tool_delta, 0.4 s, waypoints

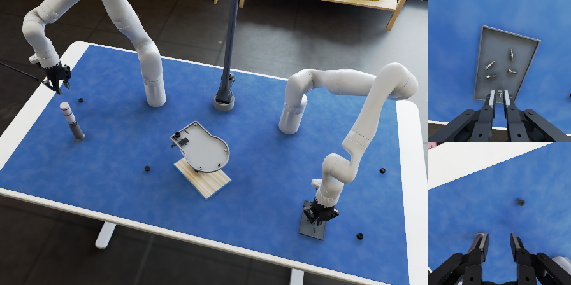R -646 1118 1102, 1 100 0, 53 0 85, 38. L 410 1254 548, -1 99 -14, 100 0 -8, 14. Camera 1309, 1 81 59, 100 -2 0

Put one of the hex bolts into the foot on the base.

R550582628501501504500 L505501499498501482500
